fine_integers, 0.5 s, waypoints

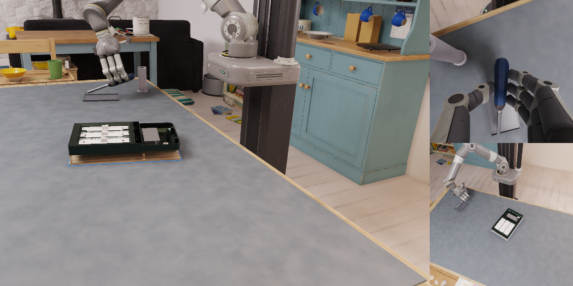R 462 -298 91, -28 19 -94, 41 91 6, 21, tips 0 -24 176, 30 20 178, 0 20 178, -30 20 178. Base. Camera 809 1403 490, -40 -84 -37, -91 41 5
46225,-29817,9064,-5720,-27604,-1811,2087,0,-2433,17575,3035,1964,17791,0,1984,17800,-3034,2048,17759,0,0,0

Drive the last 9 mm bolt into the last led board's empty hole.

53394,-12340,15592,-9191,-23278,-3821,582,0,-508,16859,3034,888,17412,0,688,17376,-3034,1049,17414,-7,0,3
